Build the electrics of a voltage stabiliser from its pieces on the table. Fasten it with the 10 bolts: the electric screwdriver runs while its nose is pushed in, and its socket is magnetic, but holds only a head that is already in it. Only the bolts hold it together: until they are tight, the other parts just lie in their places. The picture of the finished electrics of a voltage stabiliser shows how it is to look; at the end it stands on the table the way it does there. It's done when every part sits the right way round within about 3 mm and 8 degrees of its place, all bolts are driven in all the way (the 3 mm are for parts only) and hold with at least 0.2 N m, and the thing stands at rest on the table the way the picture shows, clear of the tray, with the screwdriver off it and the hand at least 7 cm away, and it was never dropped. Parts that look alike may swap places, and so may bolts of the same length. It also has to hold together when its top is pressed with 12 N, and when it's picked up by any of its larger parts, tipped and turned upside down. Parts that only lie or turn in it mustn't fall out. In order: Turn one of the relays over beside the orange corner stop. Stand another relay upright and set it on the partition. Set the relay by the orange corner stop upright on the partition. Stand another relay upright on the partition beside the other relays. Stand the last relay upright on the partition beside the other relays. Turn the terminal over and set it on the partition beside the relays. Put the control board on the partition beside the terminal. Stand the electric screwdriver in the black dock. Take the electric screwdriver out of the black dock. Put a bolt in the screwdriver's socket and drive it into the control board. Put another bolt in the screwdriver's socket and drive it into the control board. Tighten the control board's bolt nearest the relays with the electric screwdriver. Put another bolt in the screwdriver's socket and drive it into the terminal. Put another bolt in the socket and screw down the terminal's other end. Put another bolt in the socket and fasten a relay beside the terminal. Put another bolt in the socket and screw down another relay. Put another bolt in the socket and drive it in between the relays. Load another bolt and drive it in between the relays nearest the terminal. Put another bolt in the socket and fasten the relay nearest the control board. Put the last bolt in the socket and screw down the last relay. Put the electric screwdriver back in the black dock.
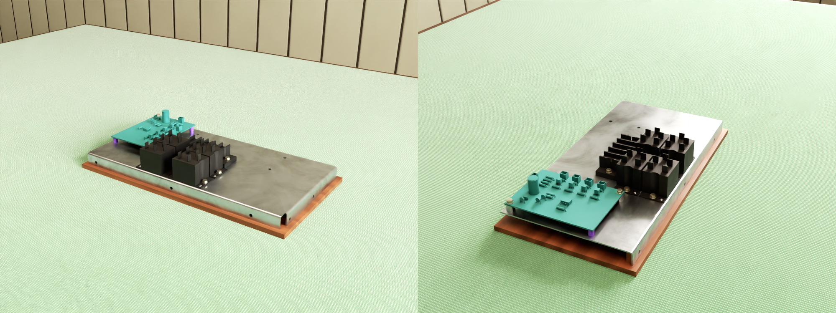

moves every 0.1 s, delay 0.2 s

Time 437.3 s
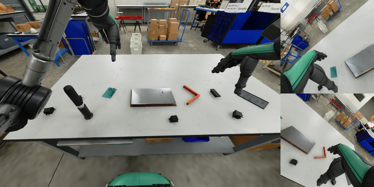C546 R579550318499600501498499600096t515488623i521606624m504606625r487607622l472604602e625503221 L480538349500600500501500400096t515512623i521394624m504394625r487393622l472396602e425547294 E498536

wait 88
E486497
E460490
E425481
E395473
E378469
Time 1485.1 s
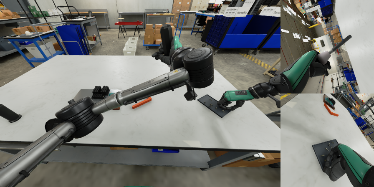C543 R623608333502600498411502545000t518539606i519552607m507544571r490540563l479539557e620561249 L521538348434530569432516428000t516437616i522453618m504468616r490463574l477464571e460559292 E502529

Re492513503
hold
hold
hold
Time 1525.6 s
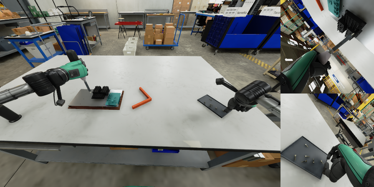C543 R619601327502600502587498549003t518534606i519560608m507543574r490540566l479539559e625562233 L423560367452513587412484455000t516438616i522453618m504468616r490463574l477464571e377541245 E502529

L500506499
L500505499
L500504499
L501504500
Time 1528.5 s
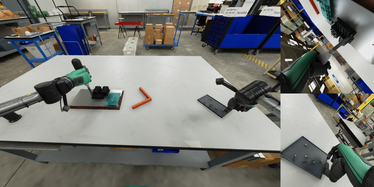C543 R619601327502600502587498549003t518534606i519560608m507543574r490540566l479539559e625562233 L423569367453513587412484455000t516438616i522453618m504468616r490463574l477464571e378543246 E502529

Lr500497492
L500499500
hold
hold
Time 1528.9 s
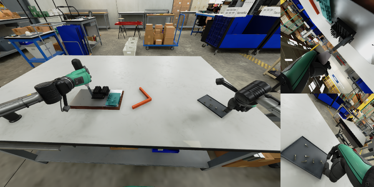C543 R619601327502600502587498549003t518534606i519560608m507543574r490540566l479539559e625562233 L423569367452513587412484455000t516438616i522453618m504468616r490463574l477464571e378544246 E502529

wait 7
L500500499
L500503499
L500505499
L500506499
hold
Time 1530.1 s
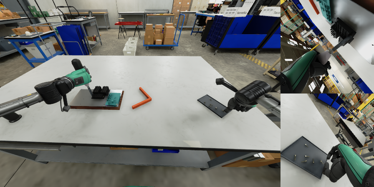C543 R619601327502600502587498549003t518534606i519560608m507543574r490540566l479539559e625562233 L423569367452513587412484455000t516438616i522453618m504468616r491463574l477464571e378544246 E502529

L501505500
L501505500
L500506499
L500505499
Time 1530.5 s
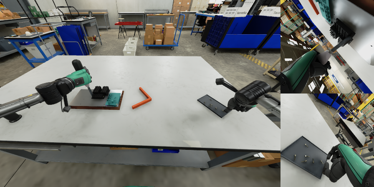C543 R619601327502600502587498549003t518534606i519560608m507543574r490540566l479539559e625562233 L423570367452513587412484455000t516438616i522453618m504468616r491463574l477464571e378544246 E502529

hold
hold
hold
hold
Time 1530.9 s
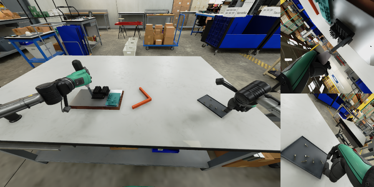C543 R619602327502600502587498549003t518534606i519560608m507543574r490540566l479539559e625562233 L423570367453514587412484455000t516438616i522453618m504468616r491463574l477464571e378544246 E502529

hold
hold
hold
hold
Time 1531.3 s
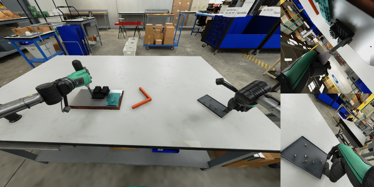C543 R619601327502600502587498549003t518534606i519560608m507543574r490540566l479539559e625562233 L423571367452514587412484455000t516438616i522453618m504468616r491463574l477464571e378544246 E502529

hold
L501504499
L501505499
hold
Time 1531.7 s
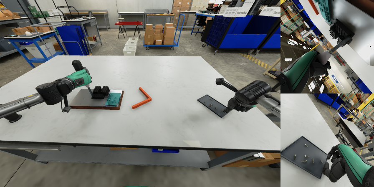C543 R619601327502600502587498549003t518534606i519560608m507543574r490540566l479539559e625562233 L423571367452514587412484455000t516438616i522453618m504468616r491463574l477464571e378544246 E502529

hold
hold
hold
hold
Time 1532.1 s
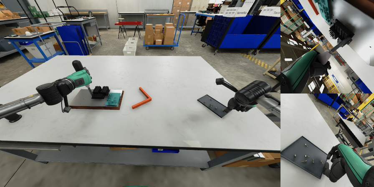C543 R619601327502600502587498549003t518534606i519560608m507543574r490540566l479539559e625562233 L423571367452513587412484455000t516438616i522453618m504468616r491463574l477464571e378544246 E502529

hold
hold
L501505500
hold
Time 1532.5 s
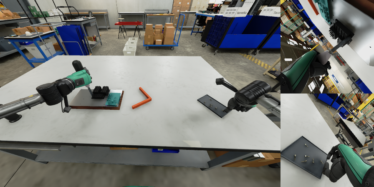C543 R619601327502600502587498549003t518534606i519560608m507543574r490540566l479539559e625562233 L423571367452513587412484455000t516438616i522453618m504468616r491463574l477464571e378544246 E502529

hold
Lt509489493
hold
L500504499
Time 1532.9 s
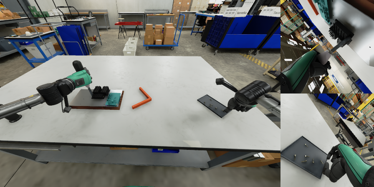C543 R619601327502600502587498549003t518534606i519560608m507543574r490540566l479539559e625562233 L423571367452514587412484455000t516438616i522453618m504468616r491463574l477464571e378544246 E502529

hold
hold
hold
L501505500
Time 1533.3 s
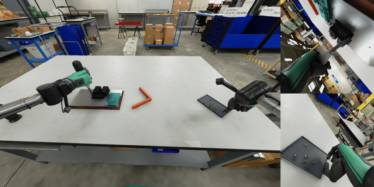C543 R619601327502600502587498549003t518534606i519560608m507543574r490540566l479539559e625562233 L423571367453514587412484455000t516438616i522453618m504468616r491463574l477464571e378544246 E502529

hold
hold
hold
hold
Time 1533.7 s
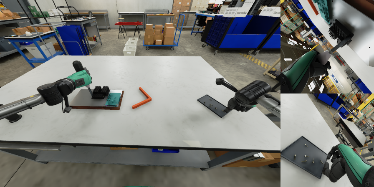C543 R619601327502600502587498549003t518534606i519560608m507543574r490540566l479539559e625562233 L423571367452514587412484454000t516438616i522453618m504468616r491463574l477464571e378545247 E502529

hold
hold
hold
hold
hold
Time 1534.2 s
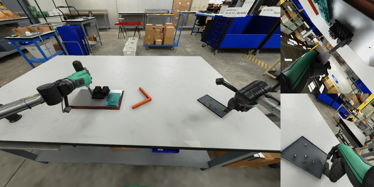C543 R619601327502600502587498549003t518534606i519560608m507543574r490540566l479539559e625562233 L423571367453514587412484455000t516438616i522453618m504468616r491463574l477464571e378544247 E502529

hold
hold
hold
Le505535492
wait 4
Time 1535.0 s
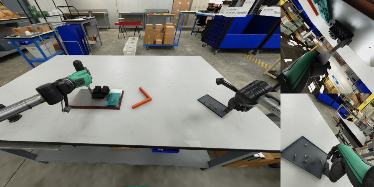C543 R619601327502600502587498549003t518534606i519560608m507543574r490540566l479539559e625562233 L423571367453514587412484455000t516438616i522453618m504468616r491463574l477464571e379550245 E502529

hold
hold
hold
hold
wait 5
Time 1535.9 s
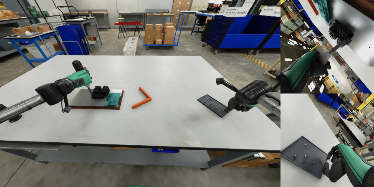C543 R619601327502600502587498549003t518534606i519560608m507543574r490540566l479539559e625562233 L423571367453514587412484455000t516438616i522453618m504468616r491463574l477464571e379552244 E502529

hold
hold
hold
hold
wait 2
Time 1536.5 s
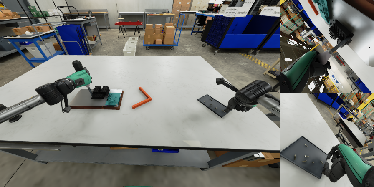C543 R619601327502600502587498549003t518534606i519560608m507543574r490540566l479539559e625562233 L423571367453514587412484455000t516438616i522453618m504468616r491463574l477464571e379552244 E502529

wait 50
R499503501500498500500 L501503499
R498508502500495500500 L501500500
R498512502500493500500 L501497500
R498513502500494500500 L501494500
R499511501500496500500 L500489500
R500508500 L500480499
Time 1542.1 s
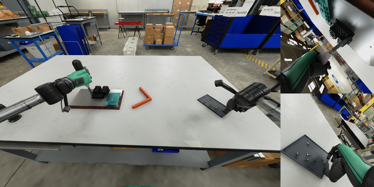C543 R618604328502600502584498555003t518534606i519560608m507543574r490540566l479539559e625561232 L423570367453514587412484455000t516438616i522453618m504468616r491463574l477464571e379552244 E502529

R501505499 L499472498
L500472499
L500470501
L501466501499499498500
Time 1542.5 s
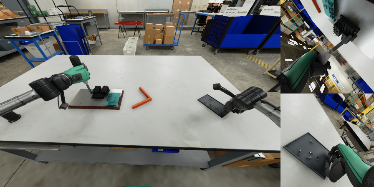C543 R618607328502600502582498558003t518534606i519560608m507543574r490540566l479539559e625562231 L423565367453513587412484455000t516438616i522453618m504468616r491463574l477464571e379549244 E502529

L504460501499498497500
L511456501499497497500
L523461504499497496500
L538476509499496495500
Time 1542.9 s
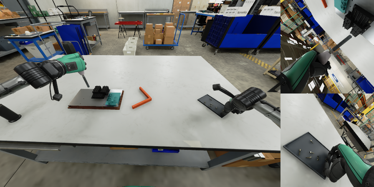C543 R618608328502600502582498557003t518534606i519560608m507543574r490540566l479539559e625562231 L423552367452514587413485454000t516438616i522453618m504468616r491463574l477464571e379546246 E502529

R500500500 L549491513499496495500
L554499515499495495500
L556502514500495494500
L556503513500495494500e544515540
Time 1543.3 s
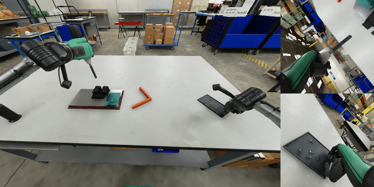C543 R618608328502600502582498557003t518534606i519560608m507543574r490540566l479539559e625562231 L437539371448518584415490449000t516438616i522453618m504468616r491463574l477464571e387553262 E502529

L555504511500495494500
L553504508501495494500t508490494
L553503500501495494500
L553499490501495494500
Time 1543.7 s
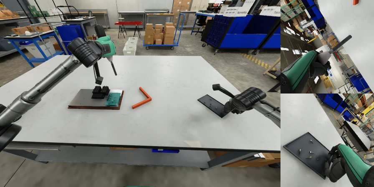C543 R618608328502600502582498557003t518534606i519560608m507543574r490540566l479539559e625562231 L460541376443522579418496443000t516438616i522453618m504468616r491463574l477464571e406560279 E502529

L552496480501495495500
L550495473501496495500
L548495470501496494500
L547495468501495494500e539499509
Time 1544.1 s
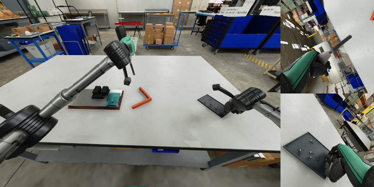C543 R618608328502600502582498557003t518534606i519560608m507543574r490540566l479539559e625562231 L482541373440526575423503437000t516438616i522453618m504468616r491463574l477464571e425563288 E502529

L546495469501495495500
L543493471501496496500
L538493473501496497500
L534493477501497497500
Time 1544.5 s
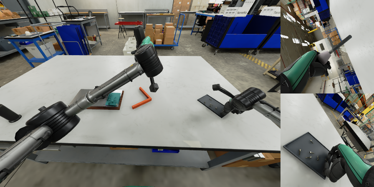C543 R618608328502600502582498557003t518534606i519560608m507543574r490540566l479539559e625562231 L499540362437528573427510433000t516438616i522453618m504468616r491463574l477464571e441564291 E502529

L530495481500498497500
L524496484500498498500e522492501
L516497488
L508498494e505494502
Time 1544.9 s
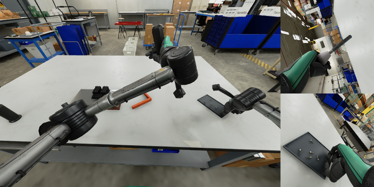C543 R618608328502600502582498557003t518534606i519560608m507543574r490540566l479539559e625562231 L516538351435530570431514429000t516438616i522453618m504468616r491463574l477464571e456562292 E502529

L502499498
hold
hold
hold
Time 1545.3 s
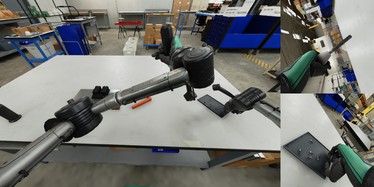C543 R618608328502600502582498557003t518534606i519560608m507543574r490540566l479539559e625562231 L520537347434530569432515429000t516438616i522453618m504468616r491463574l477464571e459559293 E502529

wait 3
R500500500 L500499499500500499500
R500501500
hold
R500502499t500501500i500499500
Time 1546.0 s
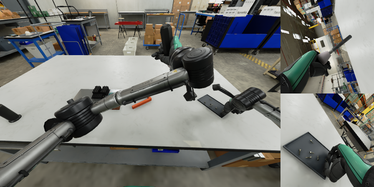C543 R618608328502600502582498557003t518534606i519560608m507543574r490540566l479539559e625562231 L520537347434530569432515429000t516438616i522453618m504468616r491463574l477464571e459559293 E502529

Rt500505500i500495500 L500499500499500499500
hold
Ri500496500
Ri500496500 L500498499
Ri500496500
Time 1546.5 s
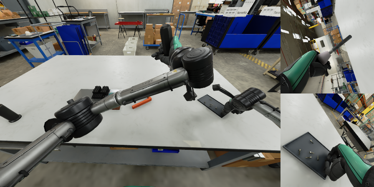C543 R618608328502600502582497557000t517537606i519556607m507543574r490540566l479539559e625562231 L520538348434530569432516429000t516438616i522453618m504468616r491463574l477464571e459559293 E502529

Rt500502500
Rt500503500
R499502499t500501499m500500499e495510499
Ri500498499m500500497r500500497l500501498
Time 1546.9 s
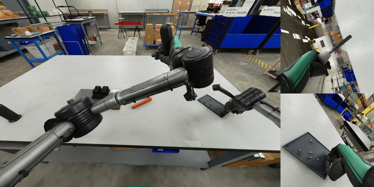C543 R618608328502600502582497557000t518539606i519553607m507543574r490540566l479539559e625562231 L520537347435530569432515429000t516438616i522453618m504468616r491463574l477464571e459559293 E502529

hold
Rt500502499m500500497r500500497l501500497
R499500499m500500497r500501498l500500498
R499498499r500501498
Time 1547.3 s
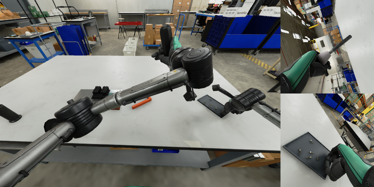C543 R618609328502600502582497557000t517539606i519553607m507543572r490540564l478540558e624565231 L520538348434530569432516429000t516438616i522453618m504468616r491463574l477464571e459559293 E502529

R500496500
R500494500t500501500i500499500
R500495500m499500501r500500501
Rl501500501
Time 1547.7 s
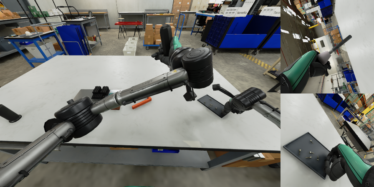C543 R618608328502600502582498557000t517539606i519553607m507544569r490541561l478540556e624565231 L520538348434530569432515429000t516438616i522453618m504468616r491463574l477464571e459559292 E502529

hold
Rm500500501
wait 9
Ri500498499
hold
hold
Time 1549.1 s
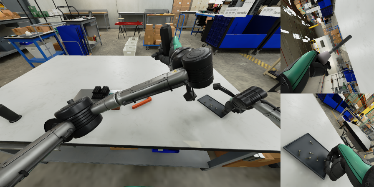C543 R618607328502600502582498557000t517539606i519553608m506543570r490541562l479540557e624565231 L520538348434530569432515429000t516438616i522453618m504468616r491463574l477464571e459559293 E502529

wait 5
R500498499
R500489499
R499478499501499500500
R492473501504496503500
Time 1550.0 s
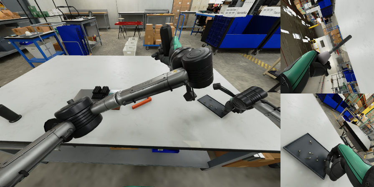C543 R618607328502600502582498557000t517539606i519552608m506543570r490541562l479540557e624564231 L520538348434530569432515429000t516438616i522453618m504468616r491463574l477464571e459559292 E502529

R484475503508491507500
R478482504511489510500
R476487505511489510500
R477491505510489511500
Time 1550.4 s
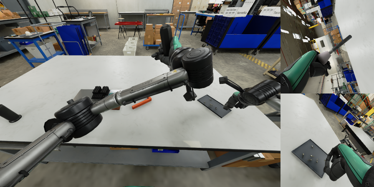C543 R614596329495599510577498564000t517539606i519552608m506543570r490541562l479540557e626561229 L520538348434530569432515429000t516438616i522453618m504468616r491463574l477464571e459559292 E502529

R478492504510488511500
R478494503510488512500
R479494503510488512500
R480494504509489513500
